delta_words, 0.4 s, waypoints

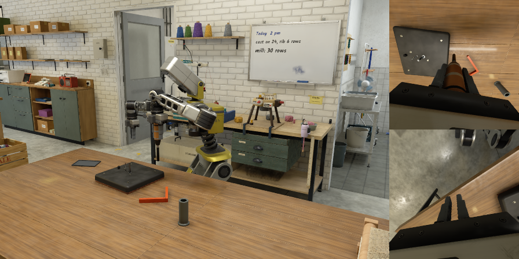R -398 525 1957, 0 100 0, 58 0 -81, 14. L -185 406 1525, 0 100 0, 72 0 -70, 35. Base. Camera 666, 0 24 97, 100 0 0

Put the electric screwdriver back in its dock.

R right 5 away 23 cw 3 L left 19 up 1 away 12 cw 3 close 10 B555504568
